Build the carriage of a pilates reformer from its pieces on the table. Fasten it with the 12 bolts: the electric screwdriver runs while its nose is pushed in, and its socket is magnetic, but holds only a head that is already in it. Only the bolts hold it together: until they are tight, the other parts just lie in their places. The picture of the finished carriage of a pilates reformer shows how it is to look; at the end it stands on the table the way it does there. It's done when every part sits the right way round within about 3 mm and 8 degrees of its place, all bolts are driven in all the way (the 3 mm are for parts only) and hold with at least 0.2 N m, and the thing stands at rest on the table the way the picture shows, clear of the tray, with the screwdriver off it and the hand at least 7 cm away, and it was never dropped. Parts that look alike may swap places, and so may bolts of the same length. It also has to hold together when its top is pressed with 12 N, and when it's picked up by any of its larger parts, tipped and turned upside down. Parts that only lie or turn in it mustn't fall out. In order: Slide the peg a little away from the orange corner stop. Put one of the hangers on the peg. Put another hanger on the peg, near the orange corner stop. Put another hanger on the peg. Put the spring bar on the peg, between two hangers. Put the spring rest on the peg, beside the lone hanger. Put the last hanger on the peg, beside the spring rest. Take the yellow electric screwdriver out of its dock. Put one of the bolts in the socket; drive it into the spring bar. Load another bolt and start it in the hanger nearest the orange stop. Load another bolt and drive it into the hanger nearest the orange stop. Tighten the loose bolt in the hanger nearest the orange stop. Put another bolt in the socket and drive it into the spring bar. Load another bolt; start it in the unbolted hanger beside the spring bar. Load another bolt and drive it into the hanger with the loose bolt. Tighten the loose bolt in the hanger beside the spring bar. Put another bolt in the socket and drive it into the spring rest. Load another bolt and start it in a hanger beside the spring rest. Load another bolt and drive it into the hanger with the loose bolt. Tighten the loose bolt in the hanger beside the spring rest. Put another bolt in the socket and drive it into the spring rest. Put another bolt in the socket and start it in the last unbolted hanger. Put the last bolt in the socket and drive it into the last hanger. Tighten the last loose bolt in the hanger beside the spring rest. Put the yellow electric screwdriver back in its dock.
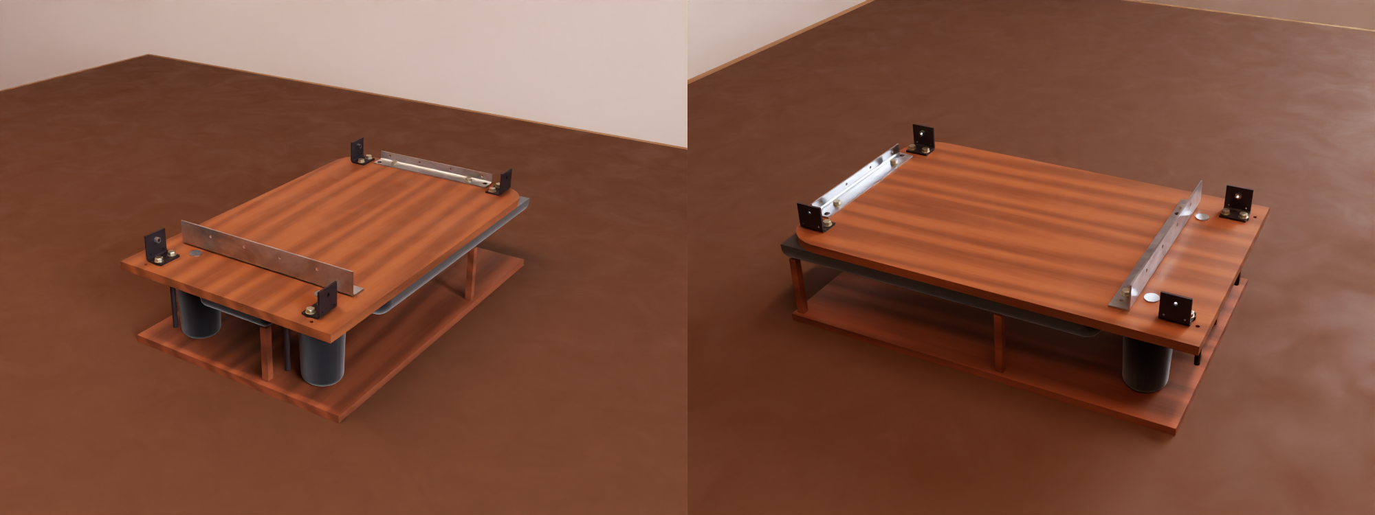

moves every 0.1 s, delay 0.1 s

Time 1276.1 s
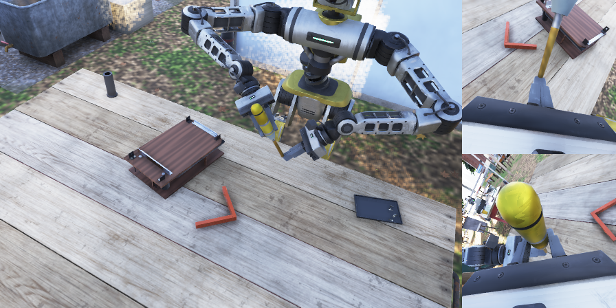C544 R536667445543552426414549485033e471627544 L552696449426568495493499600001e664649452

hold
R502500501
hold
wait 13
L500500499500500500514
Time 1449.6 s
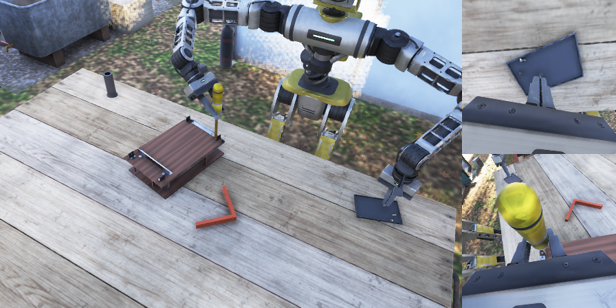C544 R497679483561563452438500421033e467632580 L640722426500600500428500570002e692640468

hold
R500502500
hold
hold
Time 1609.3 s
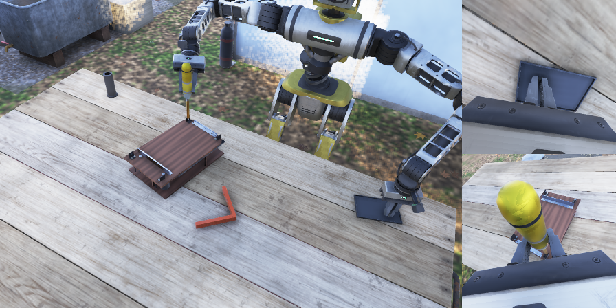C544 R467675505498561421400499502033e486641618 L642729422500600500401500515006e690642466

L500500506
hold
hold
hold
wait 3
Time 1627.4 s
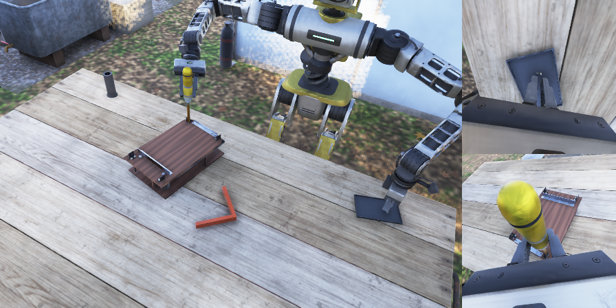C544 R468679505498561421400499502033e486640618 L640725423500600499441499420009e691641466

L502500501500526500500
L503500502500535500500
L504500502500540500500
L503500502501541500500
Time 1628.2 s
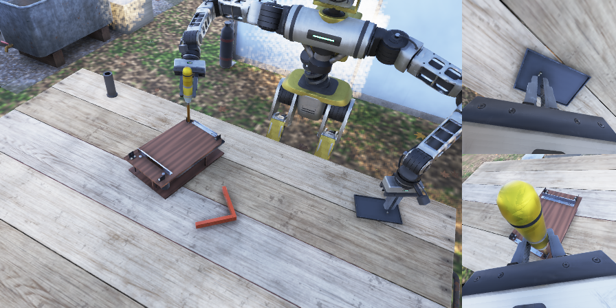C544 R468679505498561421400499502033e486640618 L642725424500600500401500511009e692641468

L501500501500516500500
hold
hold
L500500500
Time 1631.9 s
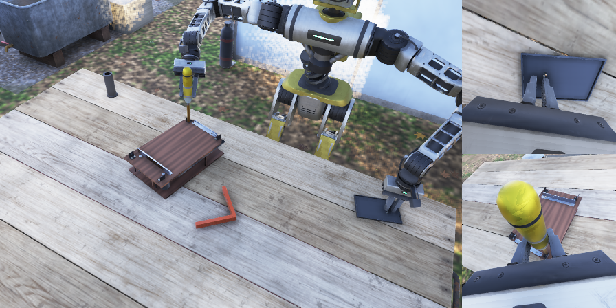C544 R468680505498561421400499502033e486641618 L645729425499600500405499530007e693641469

hold
hold
hold
hold
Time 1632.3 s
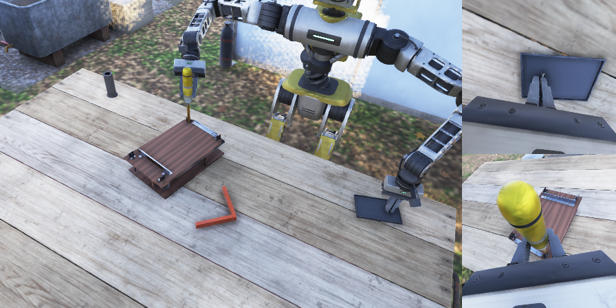C544 R468680505498561421400499502033e486641618 L645729425499600499405500530003e693641469

L501504500500500499495
hold
hold
hold
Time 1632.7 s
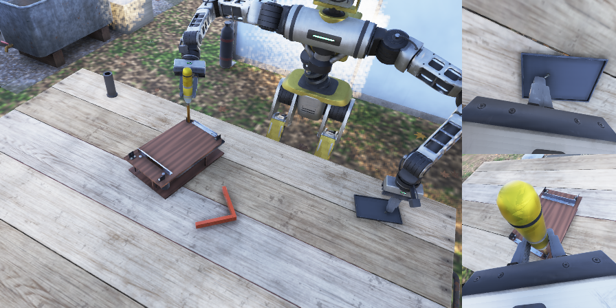C544 R468680505498561421400499502033e486641618 L645730425500600499405500530000e693642468

hold
hold
hold
L499495499
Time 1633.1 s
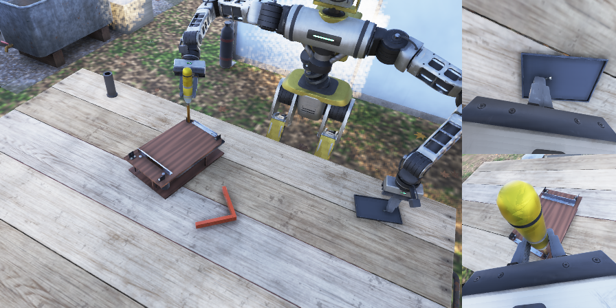C544 R468680505498561421400499502033e486641618 L645730425500600499405500530000e693642468

L499488499
L500483500
L500484501
L500490501
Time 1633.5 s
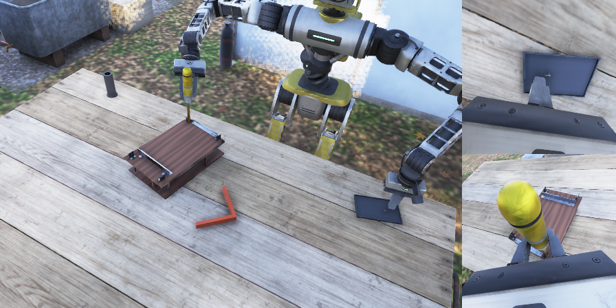C544 R468680505498561421400499502033e486641618 L645724425500600499405500530000e694640469

L500496500
hold
hold
hold
hold
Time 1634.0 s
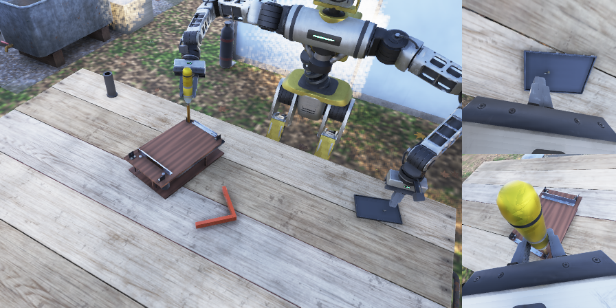C544 R468680505498561421400499502033e486641618 L645722425500600499405500530000e695639470

hold
hold
hold
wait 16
R500500500500499500500
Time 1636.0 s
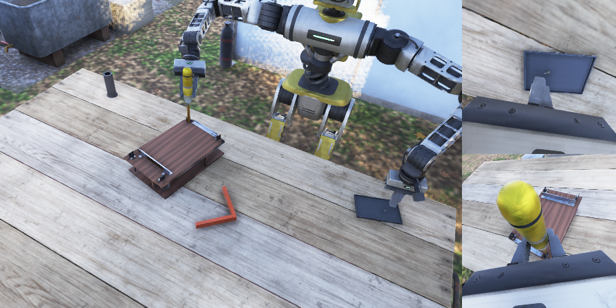C544 R468680505498561421400499502033e486641618 L645723425500600499405500530000e694639470

R500500501500496500500
R500499501500495500500
hold
R500498500501499500500
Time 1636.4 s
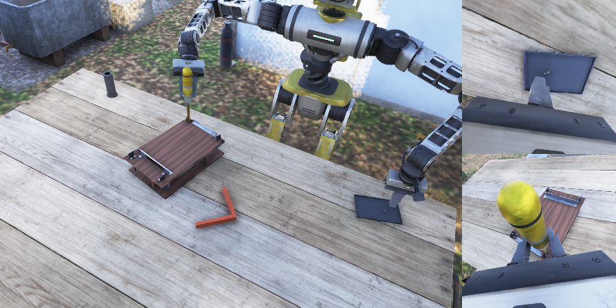C544 R468680505502561420400500497033e486641618 L645723425500600499405500530000e695639470

hold
R500497501
hold
R500496501
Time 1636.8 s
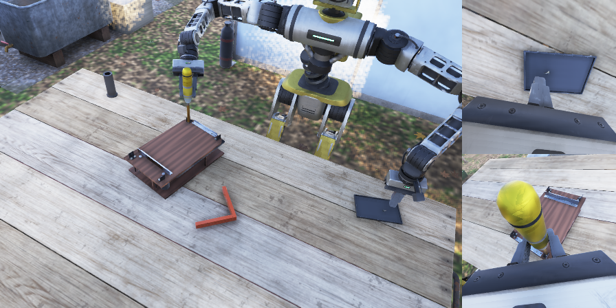C544 R468680505502561421400500497033e485641618 L645723425500600499405500530000e695639470

R500496501
R500497501
hold
R500499500
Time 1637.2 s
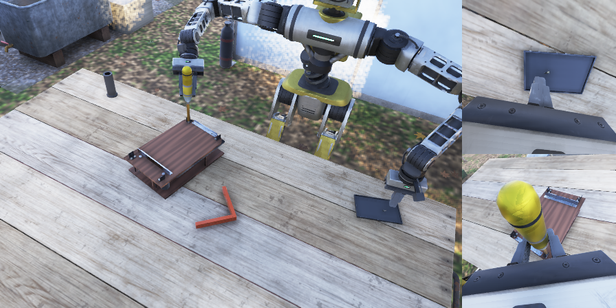C544 R468679505502561421400500497033e485641618 L645722425500600499405500530000e694639470

hold
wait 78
L500500500500501500500
L499501500500507500500
L499501500500515500514
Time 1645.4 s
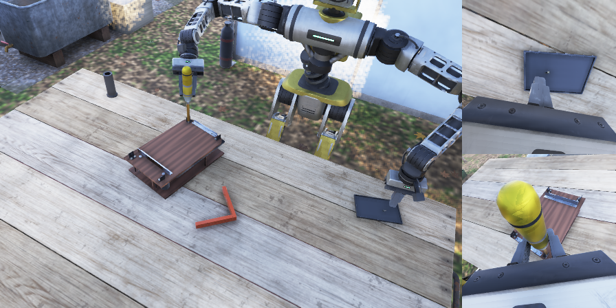C544 R468679505502561421400500497033e485641618 L645723425500600499405500530000e694639470

L498501499501523500507
L498501499501530500500e497498496
L498502499500533500500
L498501499500533500505
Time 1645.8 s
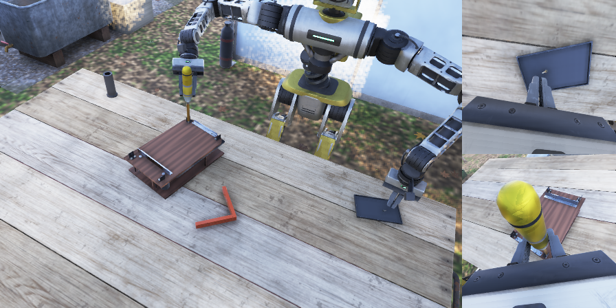C544 R468679505502562421400500497033e485642618 L644723425500600500424500565004e693639468

L498502500500533500500
L498503500500532500500
L499502499500526500500
L499501499500519500500
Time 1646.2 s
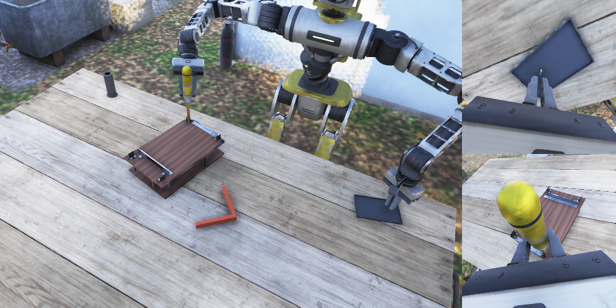C544 R468679505502561421400500497033e485642618 L643724425500600500458500591008e693640468

L500502499500510500500
L500503499
hold
hold
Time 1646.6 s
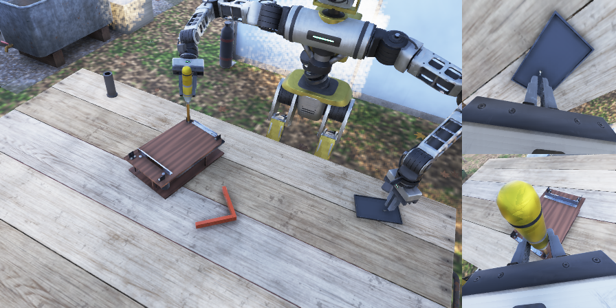C544 R468679505502561421400500497033e485642618 L643725424500600500475500597008e692640467

hold
hold
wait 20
L500502500500502501500
L500504500500503501500
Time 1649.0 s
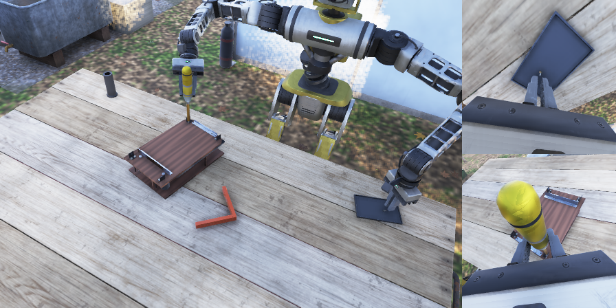C544 R468679505502561421400500497033e485642618 L642725424500600500476500597008e692640467

L501505500500503500500
L500504500500503500500
L500503500
L500503500
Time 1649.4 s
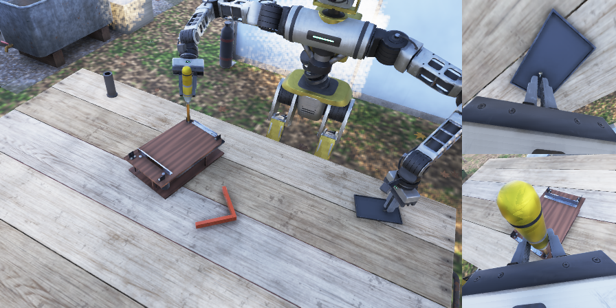C544 R468679505502561421400500497033e485642618 L643727424500600500480500598008e692641467

L500503500
hold
L500501501
hold
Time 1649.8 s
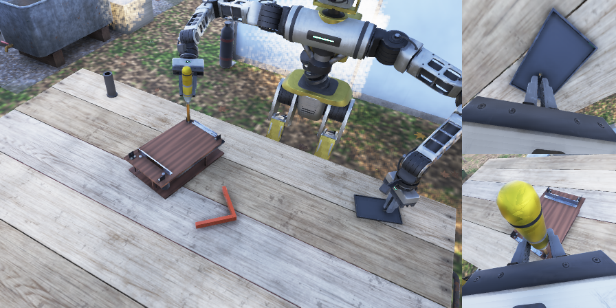C544 R468679505502561421400500497033e485642618 L642728424500600500480500598008e692641467

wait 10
L500501499
L500504499
L500505500
L501505500
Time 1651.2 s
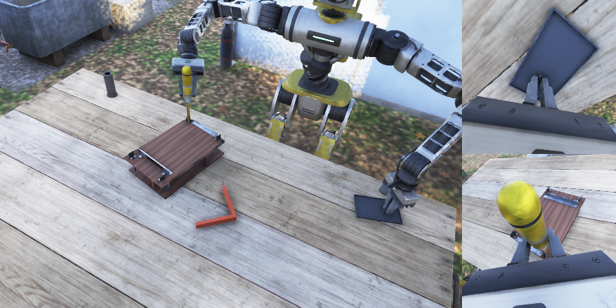C544 R468679505502561421400500497033e485642618 L642729424500600500479500598008e691641467

hold
L501502500
hold
L501502500500500500503
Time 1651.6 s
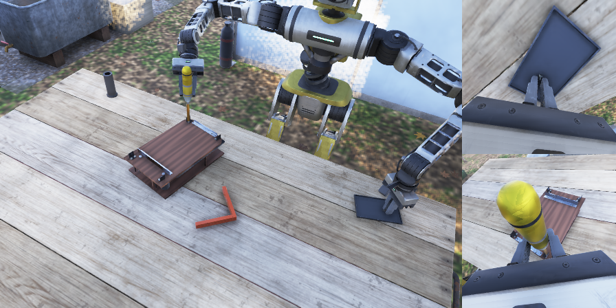C544 R468679505502561421400500497033e485642618 L643730424500600500480500598008e691642467

L501502500500500500503
L501502500500500500496
hold
hold
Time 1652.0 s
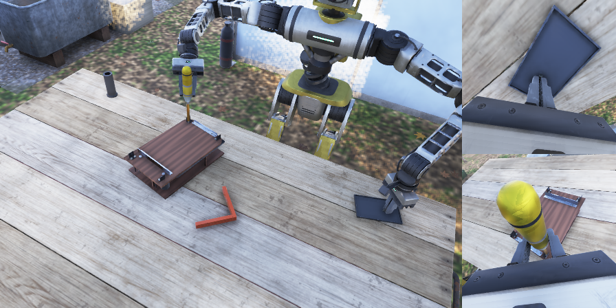C544 R468679505502561421400500497033e485642618 L643730424500600500480500598004e691642467

hold
L500502499500500500495
hold
hold
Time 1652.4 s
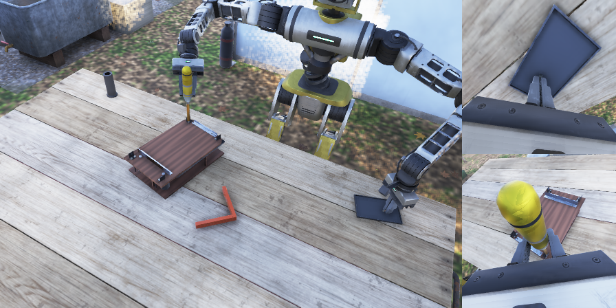C544 R468679505502561421400500497033e485642618 L643730424500600500480500598002e691642467

L500502500
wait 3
L500497500
L500489500
L500482499
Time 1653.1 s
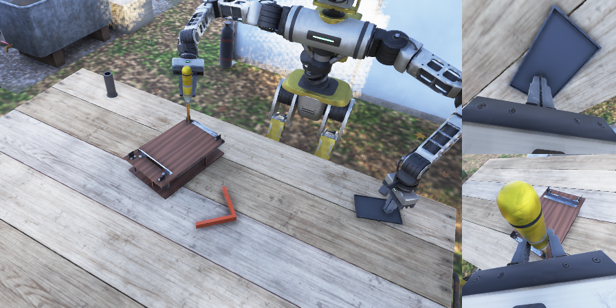C544 R468679505502561421400500497033e485642618 L643729424500600500480500598002e692641467

L500481500
L500488500
hold
L500499500
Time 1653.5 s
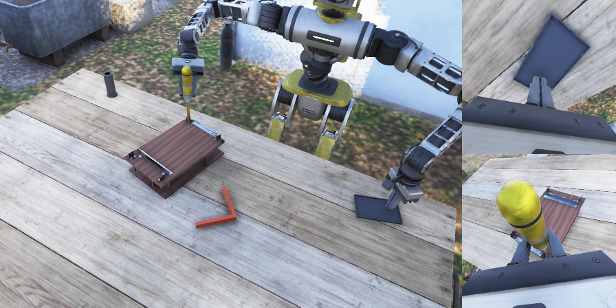C544 R468679505502561421400500497033e485642618 L643722424500600500480500598002e693639468

hold
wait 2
R500496500 L495500501500500501500
R501490500 L484498504500501504500
R501485500 L472496508500501508500
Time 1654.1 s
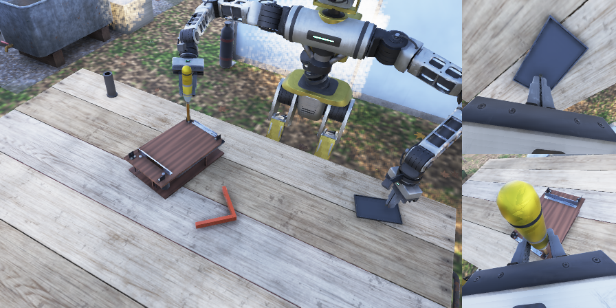C544 R468677505502561421400500497033e485642618 L639722424497600500480500598002e693640468

R501483500 L460493512499502511500e496498496
R504486496499500499500 L453490514499502513500
R511491488499500497500 L450487514499502514500
R521494479499499495500 L451486515499502514500
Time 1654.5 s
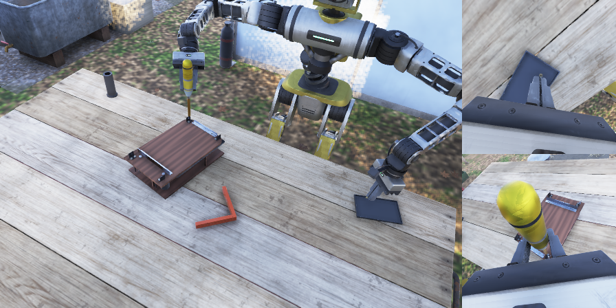C544 R470671503503561421400502497033e484640616 L620717430479598499483498599002e690640466

R530492471499498493500 L451486515499502514500
R535492466499498492500 L450487516499502514500
R537493464499498491500 L449488516498502514500
R538493465499498491500 L448488515498502514500e484505489
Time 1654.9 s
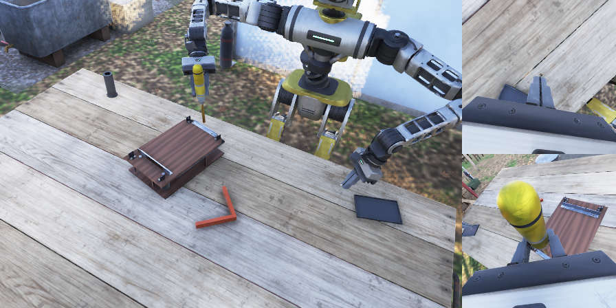C544 R485668488513559420401514494033e475633604 L598712436459591497487497599002e686642462

R537492465499498491500 L448488515498502514500
R538491465499498491500 L450487515498502514500
R539492464500498491500e487480453 L451487515498502514500
R539493464500498491500 L450486514498502514500
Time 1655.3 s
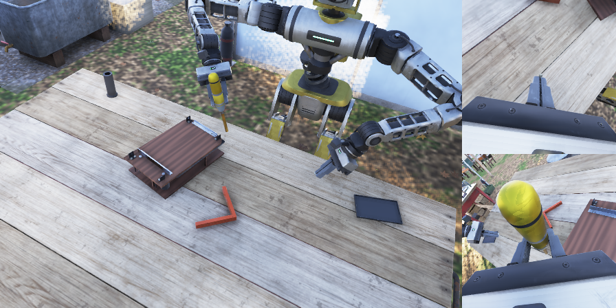C544 R502666473524556421404527491033e468626585 L575706443441581496490498599002e677646457

R537493465499498491500 L449485516498502514500
R537493466499498491500 L454485515498501513500
R538491464500498491500e502488449 L466489512498501510500
R539490462500497491500 L479493506498501506500
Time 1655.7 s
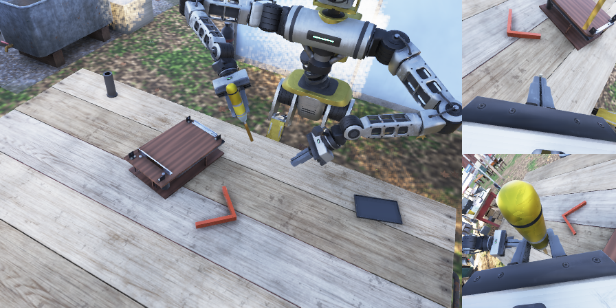C544 R519663457534553422409540488033e467620563 L555700449427569495493499600002e667652454

R540491462500497491500 L491496502499500503500
R534498470500499493500 L498499500
R522506484 L500499500
R511512495499500499500
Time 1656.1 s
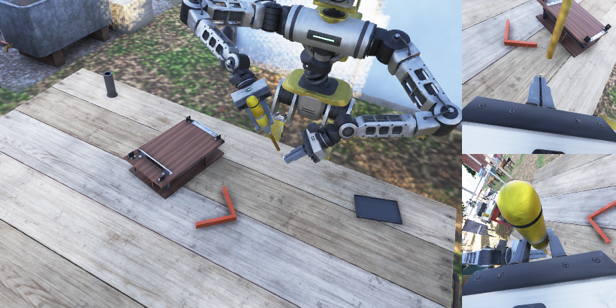C544 R534663445541550423414549486033e471621545 L553699449426567495493500600002e666652454

R505513499
R504510500
R502505500
R501501501 L501499500
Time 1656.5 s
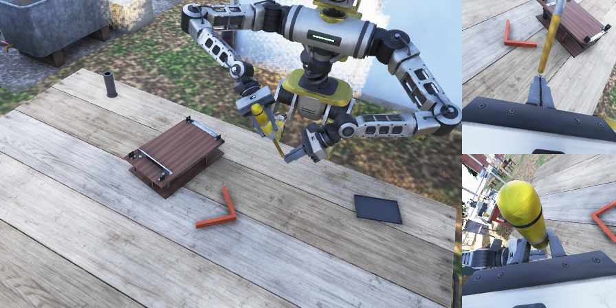C544 R536667445541549423414549485033e471626544 L553699449426567495493500600002e666652454

hold
hold
L500500500
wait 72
L499499500
hold
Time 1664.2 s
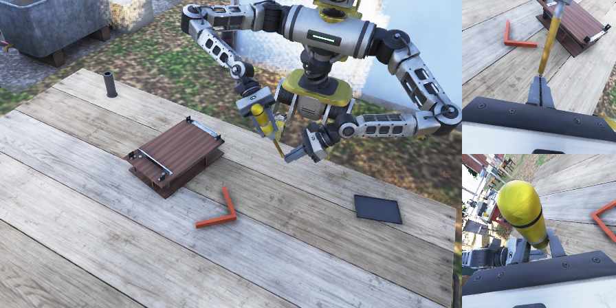C544 R536667445541549423414549485033e471626544 L553699449426567495493500600002e666652454

hold
L500499500
hold
L500498500
L500498500
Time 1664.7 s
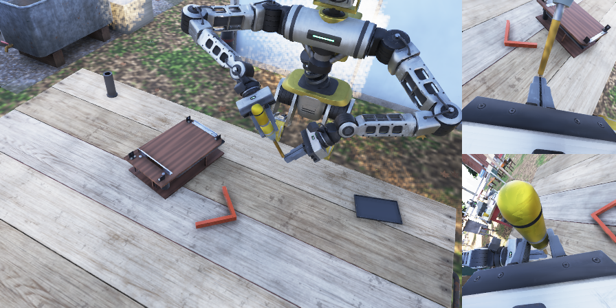C544 R536667445541549423414549485033e471626544 L553698449426567495493500600002e666652454

L499498500
L498498500
R500500500 L498497500
L498497500
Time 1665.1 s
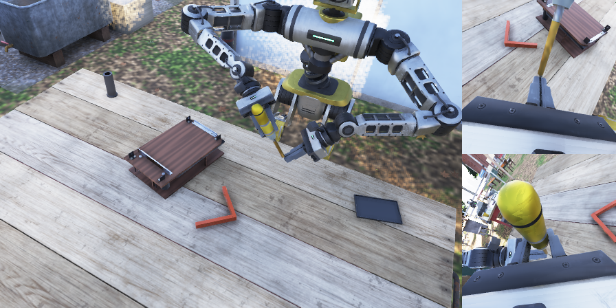C544 R536667445541549423414549485033e471626544 L553698449426567495493500600002e665652454

L497495500
L496493500
L495491500
L495491500
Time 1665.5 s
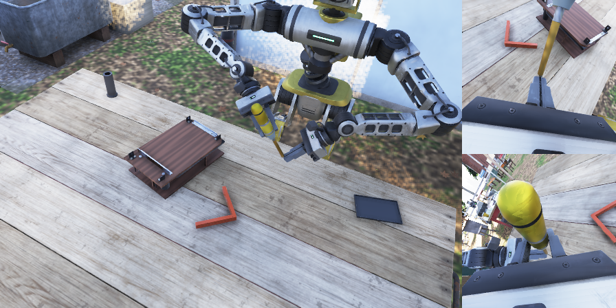C544 R536667445541549423414549485033e471626544 L552697449427568495493500600002e665651453

L495491500
L495492500
L495494500
L495495500
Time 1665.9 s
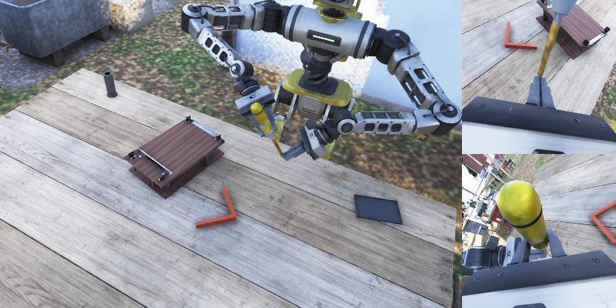C544 R536666445541548423414549485033e471626544 L551696449427568495493500600001e663651453

L497496500e499497498
Re501497497 L499498501
L501499500e503500501
L502500500
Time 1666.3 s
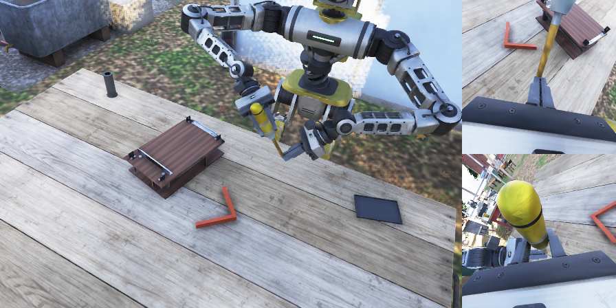C544 R536666445541548423414549485033e471625544 L551696449427568495493500600001e664650453

L501500500
hold
hold
L499498500
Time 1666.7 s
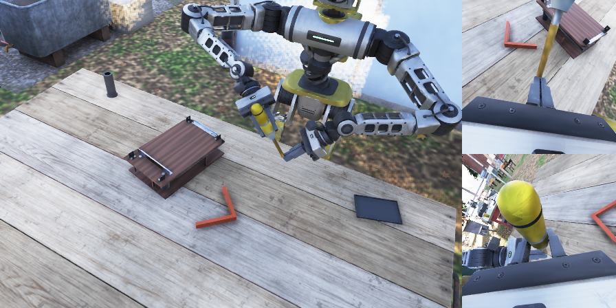C544 R536667445541548423414549485033e471625544 L552697449426567495493500600001e664651453

hold
hold
hold
hold
